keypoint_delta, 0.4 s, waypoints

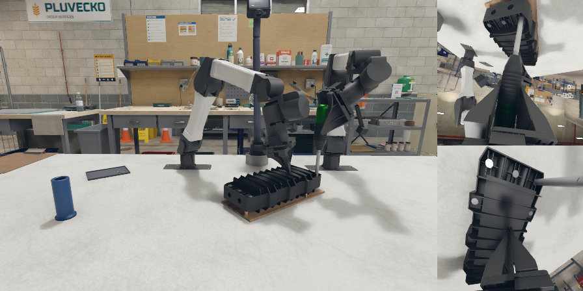R 210 226 680, 21 97 -15, 86 -25 -45, 2. L 307 113 702, -81 58 -5, 8 3 -100, 35. Camera 312, 0 22 98, 100 0 0

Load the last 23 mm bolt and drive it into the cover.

R500500500496501502504499498 L500500500499499511501500490
